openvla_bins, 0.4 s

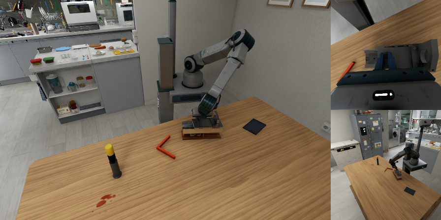R 207 50 1066, -5 40 92, 100 -3 7, 11. Base. Camera 811, -2 -81 -59

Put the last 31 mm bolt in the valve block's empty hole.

128 118 123 128 128 128 26 128 128 128
